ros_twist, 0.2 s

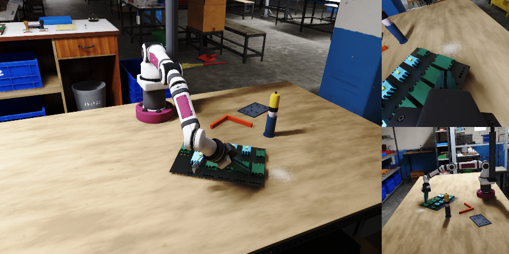R 552 125 36, -3 77 -64, 95 -17 -25, 6. Camera 1222 -380 621, -80 37 -47, 41 91 2

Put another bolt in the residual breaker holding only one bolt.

twist: {linear: {x: -0.001, y: 0.000, z: -0.009}, angular: {x: 0.00, y: 0.00, z: 0.00}}
gripper: {position: 0.000}
